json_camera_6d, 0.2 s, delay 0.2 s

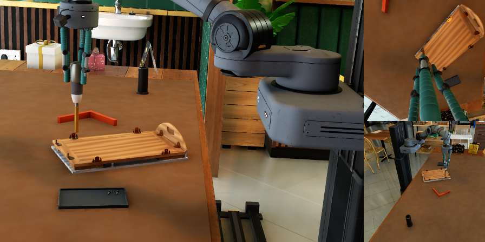R -281 -118 1536, -9 95 30, 93 -3 36, 37. Base. Camera 528, 6 -96 -28
{"arm": {"position": [-0.281, -0.118, 1.536], "rotation": [-0.354, -0.307, 0.884, 0.931, -0.028, 0.363], "gripper": 0.037}, "base": [0.000, 0.000, 0.000]}

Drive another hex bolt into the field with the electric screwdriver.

{"arm": {"position": [-0.281, -0.114, 1.538], "rotation": [-0.354, -0.307, 0.883, 0.931, -0.028, 0.363], "gripper": 0.020}, "base": [0.000, 0.000, 0.000]}
